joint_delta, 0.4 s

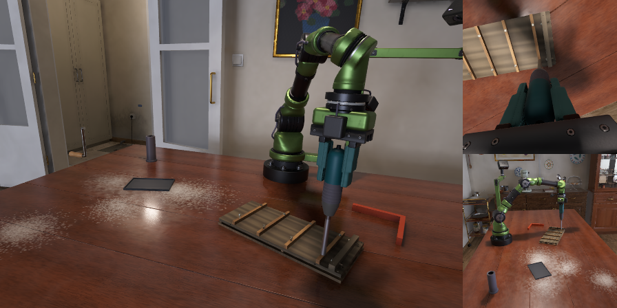R joints -20 38 -5 63 -25 93 9, 504 148 194, 3 -1 -100, 37 93 0, 34. Camera 1030 119 371, -91 -30 -27, -32 95 3

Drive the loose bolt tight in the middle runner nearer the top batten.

R536454515572559428495490
